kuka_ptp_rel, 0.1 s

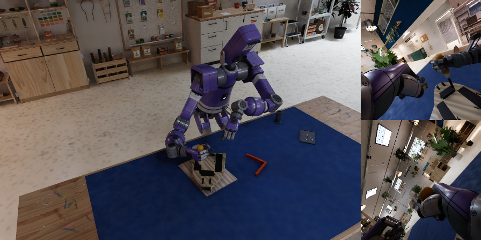R joints 32 34 31 77 123 -75 6, 483 -382 229, 19 98 11, 98 -20 9, 0, tips 36 63 103, 20 35 71, 6 34 70, -9 31 66. L joints 93 -3 -76 95 25 -61 56, 469 -279 222, 18 -37 -91, -69 62 -38, 0, tips 35 -65 102, 21 -42 64, 5 -40 64, -10 -38 58. Torso joints 409. Base. Camera 1388 -956 1104, -77 34 -54, 44 90 -5

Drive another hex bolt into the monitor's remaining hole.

R: PTP_REL {A1 -0.10, A2 0.12, A3 0.10, A4 0.58, A5 -0.01, A6 0.24, A7 0.53}
L: PTP_REL {A1 0.00, A2 0.03, A3 0.00, A4 0.07, A5 -0.01, A6 -0.03, A7 0.02}
